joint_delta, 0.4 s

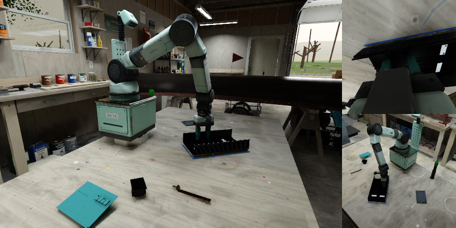R joints 8 58 33 117 -73 29 -48, 387 100 43, 0 0 -100, 77 63 0, 42. Camera 613 -800 418, -40 88 -26, 91 42 1

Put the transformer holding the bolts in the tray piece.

R501500497501496497501490
